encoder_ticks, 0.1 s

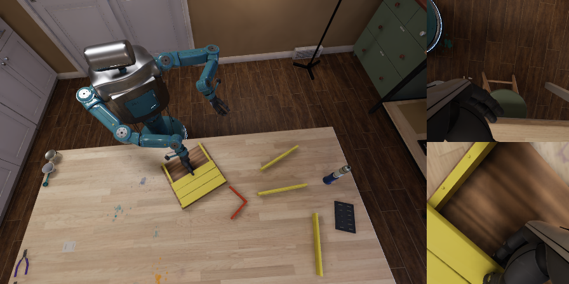R joints 88 -9 -86 47 46 -65 -115, 710 39 45, 94 1 -35, -35 5 -94, 6, tips 15 34 124, 21 54 126, 4 56 125. L joints 61 79 -48 129 54 -84 -110, 511 417 141, 86 36 -36, 34 12 93, 44, tips 15 -17 125, 21 -76 125, 4 -76 126. Torso joints 191. Base. Camera 1116 6 1157, -41 20 -89, 54 84 -6
3045,1950,1074,2584,2572,1307,737,6,15,34,124,21,54,126,4,56,125,2741,2943,1504,3521,2660,1088,791,44,15,-17,125,21,-76,125,4,-76,126,191,0,0,2048

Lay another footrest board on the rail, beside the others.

3043,1945,1075,2573,2576,1308,733,0,18,53,118,20,41,120,4,51,123,2742,2942,1504,3520,2661,1087,790,45,15,-17,124,21,-76,125,4,-77,126,190,0,0,2048
